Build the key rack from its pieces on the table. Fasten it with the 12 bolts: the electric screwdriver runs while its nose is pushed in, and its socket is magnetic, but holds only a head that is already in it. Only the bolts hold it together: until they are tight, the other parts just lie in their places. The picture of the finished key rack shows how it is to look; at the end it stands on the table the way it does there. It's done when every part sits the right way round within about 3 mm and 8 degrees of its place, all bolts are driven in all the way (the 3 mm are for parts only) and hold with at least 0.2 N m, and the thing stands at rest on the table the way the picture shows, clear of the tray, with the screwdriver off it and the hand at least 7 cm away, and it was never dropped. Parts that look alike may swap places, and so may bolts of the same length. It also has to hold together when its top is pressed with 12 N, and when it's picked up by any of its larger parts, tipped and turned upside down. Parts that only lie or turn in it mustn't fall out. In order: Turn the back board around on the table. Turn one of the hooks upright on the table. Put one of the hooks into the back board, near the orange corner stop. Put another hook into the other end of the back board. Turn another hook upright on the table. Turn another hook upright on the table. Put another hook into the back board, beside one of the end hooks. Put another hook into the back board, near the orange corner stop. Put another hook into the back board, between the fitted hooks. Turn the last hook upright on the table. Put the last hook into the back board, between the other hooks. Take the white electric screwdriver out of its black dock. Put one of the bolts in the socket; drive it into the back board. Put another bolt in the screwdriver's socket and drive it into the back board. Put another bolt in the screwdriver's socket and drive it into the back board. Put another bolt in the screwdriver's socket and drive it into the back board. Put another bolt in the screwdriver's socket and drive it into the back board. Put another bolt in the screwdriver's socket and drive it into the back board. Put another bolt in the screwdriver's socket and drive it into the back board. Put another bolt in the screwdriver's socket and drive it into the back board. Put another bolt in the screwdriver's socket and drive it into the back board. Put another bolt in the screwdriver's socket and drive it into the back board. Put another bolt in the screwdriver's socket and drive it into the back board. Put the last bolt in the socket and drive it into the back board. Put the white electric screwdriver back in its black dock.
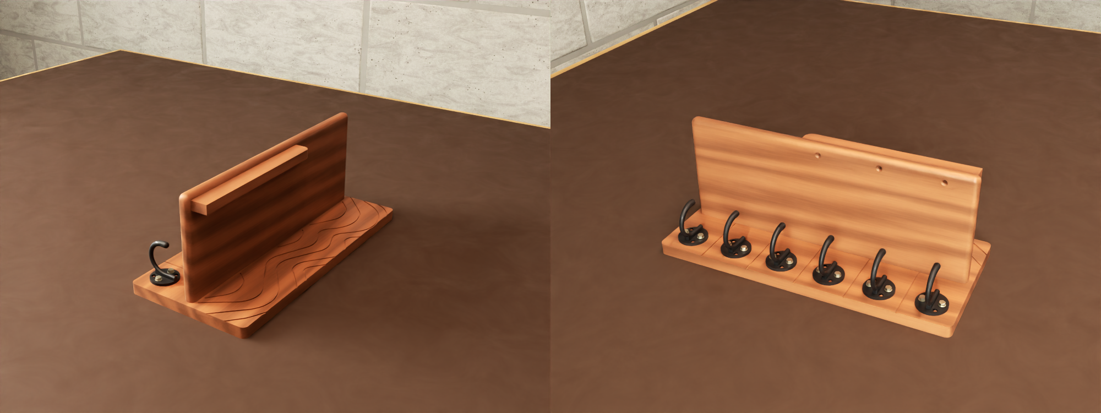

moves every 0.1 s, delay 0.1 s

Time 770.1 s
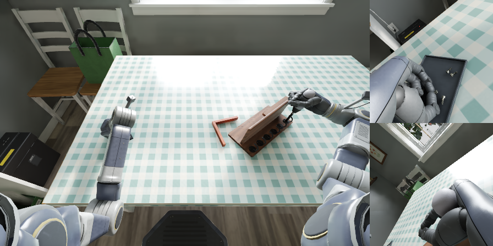C553 R603606362400505499499498600000t516522624i521527614m506542576r490538575l478536573e603601280 L424649351502598517597502478000t518461606i520448607m506456569r491460561l479460556e441630264 E500553

R499494499 L499490499r500499498
R498493498 L499489499l500500499
R498494498 L499493499r500499499
hold
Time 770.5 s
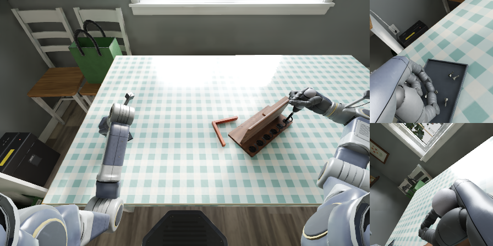C553 R603604361400504498498498600000t516522624i521527614m506542576r490538575l478536573e602601280 L424644351502598518597502477000t518461606i520448607m506456566r490459559l479460554e440630266 E500553

R499498499i504484485 L499500499
hold
hold
hold
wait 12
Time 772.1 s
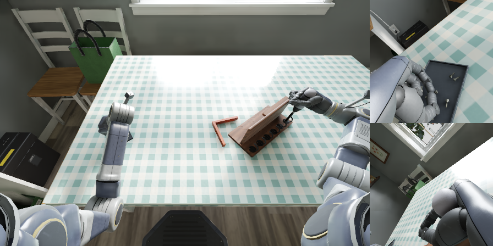C553 R603604361400504498498498600000t516522624i521527614m506542576r490538575l478536573e603601280 L424644351502598517597502477000t518461606i520448607m506456566r490458559l478460554e440630266 E500553

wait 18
Lt501497499
hold
hold
hold
hold
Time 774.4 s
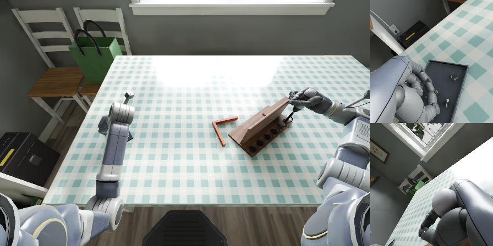C553 R603604361400504498498498600000t516522624i521527614m506542576r490538575l478536573e603601280 L424644351502598517597502477000t518461606i520448608m506456566r490458559l478460554e440630266 E500553

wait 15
R499497498 L499499499i500502499
R499491498e503499497 L500495499
R499483497 L501490499501501500500
R499476496 L509486496502504497500e497499501
R498473494499500499500 L518485493504507494500
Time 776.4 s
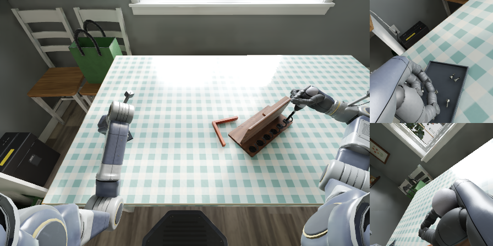C553 R603602361400504498498498600000t516522624i521527614m506542576r490538575l478536573e603601278 L424643351502598518597502477000t518461606i519448608m506456566r490458559l478460554e440630267 E500553

R496474489497503500500 L528487491505510491500
R492476484494507500500 L536488490506513489500
R482478488490510500500 L539488488506513488500
R471479494487512501500 L539488487506513488500
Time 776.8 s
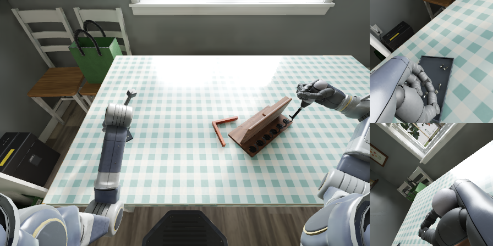C553 R602591357400504502503503600000t516522624i521527614m506542576r490538575l478536573e602607272 L437636348517596523593492463000t518461606i519448608m506456566r490458559l478460554e441631263 E500553

R465482499487513502500e485522480 L539489488505514488500
R464485502487514503500 L540489490504514487500
R464486503487513504500 L540489490504513486500
R464487502488513504500 L540488490504513486500t500498498
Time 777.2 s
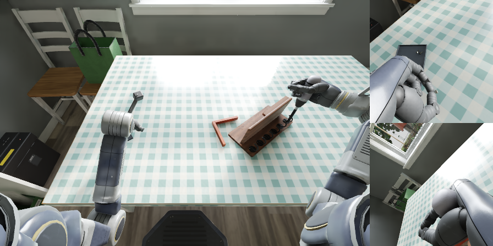C553 R590584357402503519519520596000t516522624i521527614m506542576r490538575l478536573e596616264 L453631344536590525582482446000t518461606i519448608m506456566r490458559l478460554e443632258 E500553

R465489502488513504500 L540488490502514487500
R466491503488513505500 L540488490501514487500
R467492503488513506500 L540490490501513486500t500497499
R468493502489513506500 L540491489501513486500
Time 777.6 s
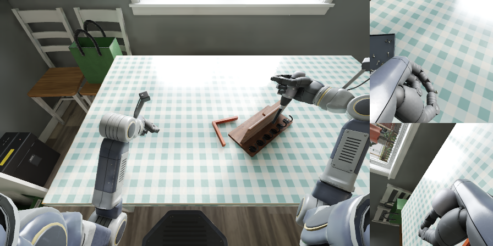C553 R574580360408501540536542583000t516522624i521527614m506542576r490538575l478537573e590621262 L474625339560578517562468429000t518461606i519448608m506456566r490458559l478460554e444632257 E500553

R467495502489512507500i504484485e495502504 L540490489500513487500
R467498502490512507500 L541489490499513487500
R468501502490512507500 L541488492499513487500
R468502503490512508500 L539487494499512488500
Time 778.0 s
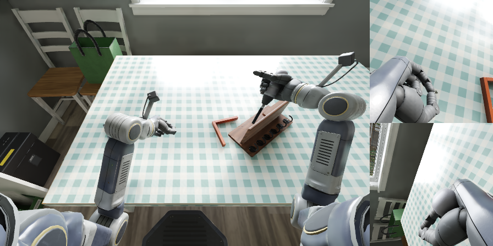C553 R560578362417499556546558567000t516522624i521527614m506542576r490538575l478537573e586622263 L493621334576564504540458419000t518461606i519448608m506456566r490458559l478460554e444632258 E500553

R468502503491511508500 L535487498498509490500
R468503503492511507500 L529488501498507493500
R467504504493510507500e491498516 L520490503e499495518
R466504506494509507500 L512492504
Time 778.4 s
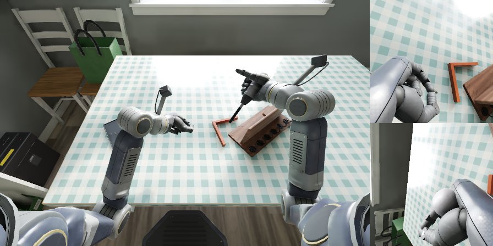C553 R549580364427498568548570553000t516522624i521527614m506542576r490538575l478537573e582623268 L508616332584554492523451416000t518461606i519448608m506456566r490458559l478460554e446631265 E500553

R468504509495506505500 L505495503500500499500
R471505510497504503500
R479507503498502501500e494500506
R486509495
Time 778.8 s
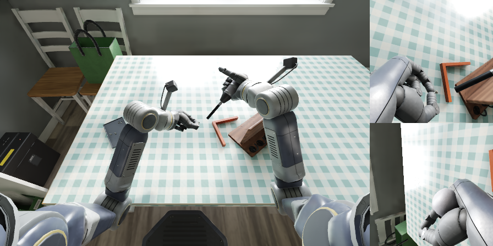C553 R535582368435497576546578542000t516522624i521527614m506542576r490538575l478537573e577622275 L513613334585552489520450415000t518461606i519448608m506456566r490458559l478460554e445629269 E500553

R493505494
R497501497 L500499498
hold
hold
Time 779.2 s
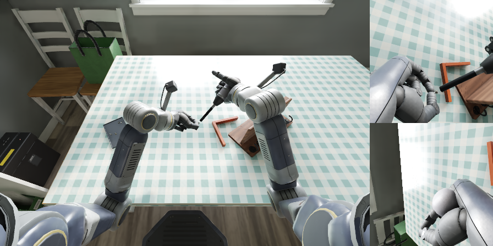C553 R530585368436497577547578541000t516522624i521527614m506542576r490538575l478537573e575623274 L513613334585552489520450415000t518461606i519448608m506456566r490458559l478460554e445629269 E500553

hold
L499499499
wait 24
R499499498
R498500497
R497500497
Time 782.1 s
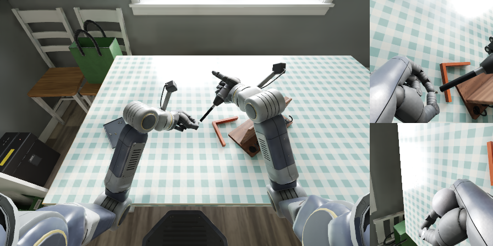C553 R530585368436497577546579541000t516522624i521527614m506542576r490538575l478537573e575623274 L513613334585552489520450415000t518461606i519448608m506456566r490458559l478460554e445629269 E500553

R497500497
R497499498
R498499499
hold
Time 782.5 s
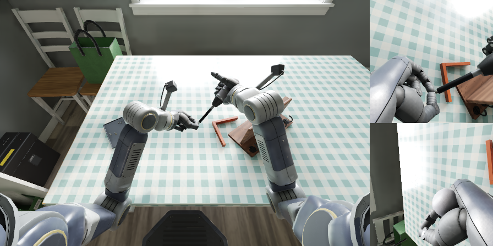C553 R529586367436497577546579541000t516522624i521527614m506542576r490538575l478537573e575624273 L513613334585552489520450415000t518461606i519448608m506456566r490458559l478460554e445629269 E500553

R499500499
R498500499
R498499499
R498498498 Li500503499
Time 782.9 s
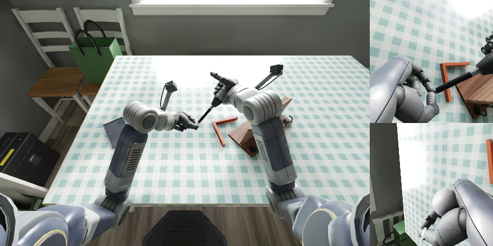C553 R528586367436498577546579541000t516522624i521527614m506542576r490538575l478537573e574624273 L513613334585552489520450415000t517461606i519448608m506456566r490458559l478460554e445629269 E500553

R500498498
R501499498
hold
hold
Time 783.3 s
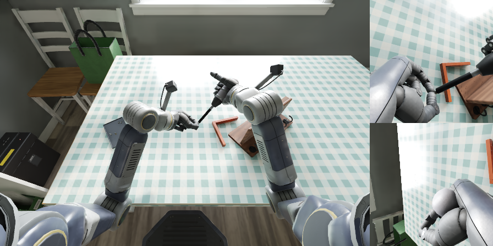C553 R529586367436498577546579541000t516522624i521527614m506542576r490538575l478537573e574624273 L513613334585552489520450415000t517461606i519448608m506456566r490458559l478460554e445629269 E500553

R499499499
hold
R498499499
R498499498
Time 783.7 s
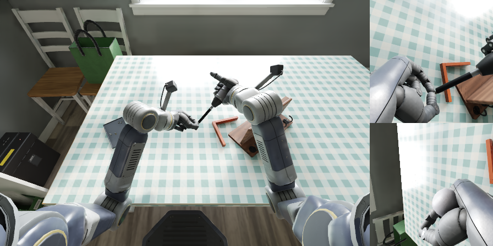C553 R528586367436497577546579541000t516522624i521527614m506542576r490538575l478537573e574624273 L513613334585552489520450415000t517461606i519448608m506456566r490458559l478460554e445629269 E500553

hold
R499500497i504484485
hold
R499500498 Lt501497498
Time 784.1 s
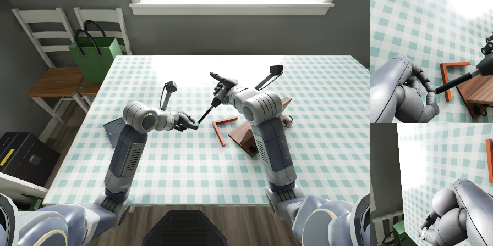C553 R528586366436498577547578541000t516522624i521527614m506542576r490538575l478537573e574624273 L512613334585552489520450415000t517461606i519448608m506456566r490458559l478460554e445629269 E500553

hold
hold
R500499499
R501498500
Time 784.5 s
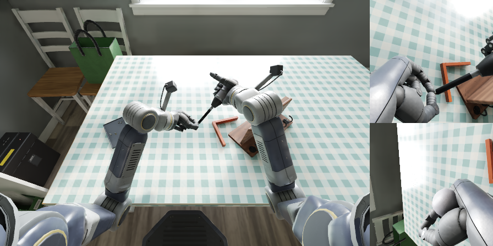C553 R528586366436498577546578541000t516522624i521527614m506542576r490538575l478537573e574624273 L512613334585552489520450415000t517461606i519448608m506456566r490458559l478460554e445629269 E500553

R502498501
R502497501
R502497500
hold
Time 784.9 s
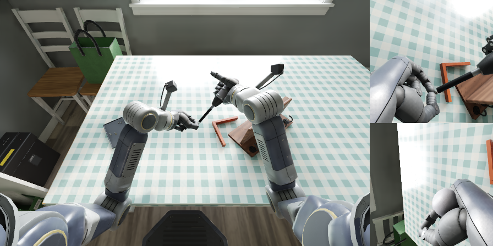C553 R529586367436498577546579541000t516522624i521527614m506542576r490538575l478537573e574624274 L513613334585551489520450415000t517461606i519448608m506456566r490458559l478460554e445629269 E500553

hold
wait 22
Li501503498
hold
hold
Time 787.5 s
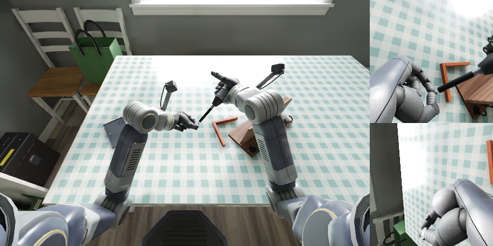C553 R529585367436497577546579541000t516522624i521527614m506542576r490538575l478537573e575624274 L513613334585552489520450415000t518461606i519448608m506456566r490458559l478460554e445629269 E500553

hold
hold
hold
hold
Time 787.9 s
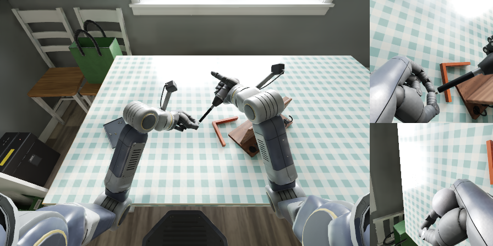C553 R529585367436497577546579541000t516522624i521527614m506542576r490538575l478537573e575624274 L513613334585552489520450415000t518461606i520448608m506456566r490458559l478460554e445629269 E500553

hold
hold
hold
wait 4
R503500497500502502500
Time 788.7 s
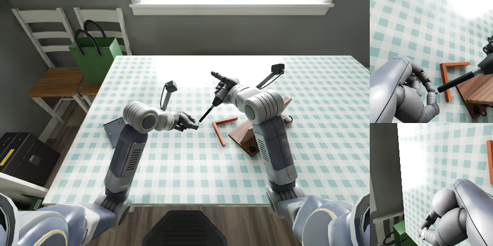C553 R529585367436497577546579541000t516522624i521527614m506542576r490538575l478537573e575624274 L513613334585552489520450415000t518461606i520448608m506456566r490458559l478460554e445629269 E500553

R508501494500504505500e498506489
R511502493500505506500
R511502494500506505500
R508501497500504504500
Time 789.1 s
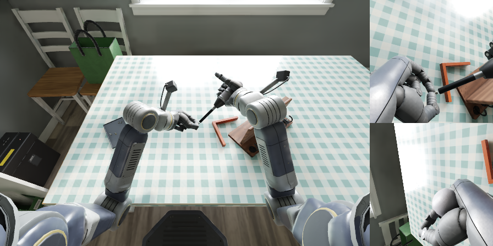C553 R533586365441492581543581539000t516522624i521527614m506542576r490538575l478537573e573626269 L513613334585552489520450415000t518461606i520448608m506456566r490458559l478460554e445629269 E500553

R503500499
hold
hold
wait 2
Lt500498499
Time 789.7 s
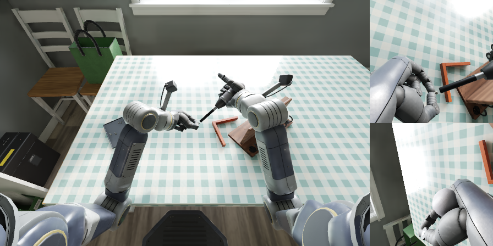C553 R535587365444490582542582538000t516522624i521527614m506542576r490538575l478537573e572627267 L513613334585552489520450415000t518461606i520448608m506456566r490458559l478460554e445629269 E500553

hold
Ri504484485
hold
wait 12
R499500498
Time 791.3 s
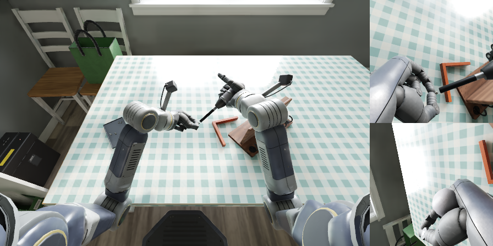C553 R535587365444490582542582538000t516522624i521527614m506542576r490538575l478537573e572627267 L513613334585552489520450415000t518461606i520448608m506456566r490458559l478460554e445629269 E500553

R498501497
R497500497
hold
R499500498
